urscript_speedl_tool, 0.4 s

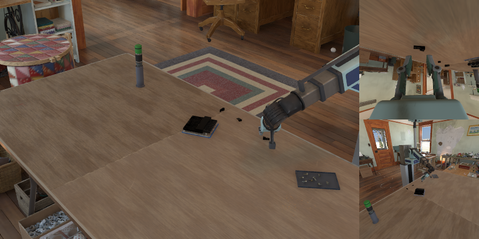R 358 1000 1612, 4 74 67, -100 5 1, 35. Base. Camera 1040, 0 50 86, 100 1 0

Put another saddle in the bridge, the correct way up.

speedl(in_tool([-0.011, 0.004, -0.007, -0.46, 0.46, -1.11]), a=5)
rq_move(196)
set_base([0.000, 0.000, 0.000])
